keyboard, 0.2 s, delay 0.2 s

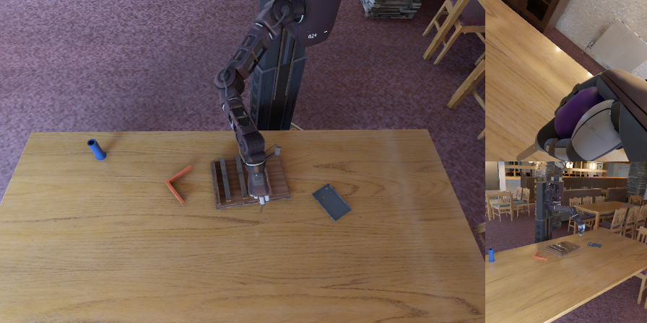R 88 931 437, 13 99 0, 9 -1 -100, 23, tips 13 20 104, 20 55 105, 6 56 104, -9 36 47, -18 35 42. Base. Camera 1180, 1 85 52, 100 -2 0

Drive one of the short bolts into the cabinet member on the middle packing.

> w1 x15 B 22 45 -6.3
